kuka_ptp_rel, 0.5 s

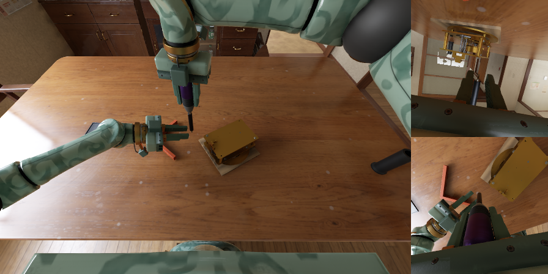R joints 113 3 -96 79 -110 106 -127, 490 46 244, 0 0 -100, -20 -98 0, 34. L joints 46 48 -60 101 137 -36 108, 486 71 105, 21 -94 -25, 98 22 2, 22. Torso joints 272. Base. Head 0 55. Camera 166 0 535, 57 0 -82, 0 -100 0

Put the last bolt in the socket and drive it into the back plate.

R: PTP_REL {A1 0.95, A2 5.04, A3 1.82, A4 7.92, A5 -0.66, A6 1.62, A7 2.43}
R: GRIP(0.0)
L: PTP_REL {A1 9.74, A2 10.76, A3 -3.21, A4 1.02, A5 -8.99, A6 -13.40, A7 1.11}
SET_torso({t1 -1.0})
